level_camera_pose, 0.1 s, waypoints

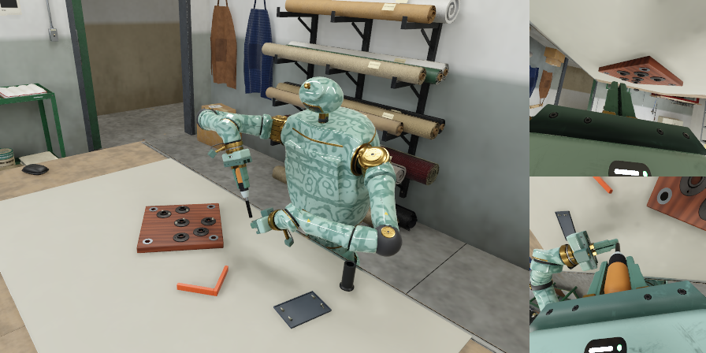R -53 617 1271, 27 91 -31, -60 41 68, 31. L -5 748 1220, -55 53 64, -75 0 -66, 3. Base. Camera 863, 2 42 91, 100 -4 0
R487654568527591469440541568031 L499687555445553564425500434003 B500500500

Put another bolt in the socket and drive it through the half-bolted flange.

R488656567526592469439540569000 L499687555445553564425500434000
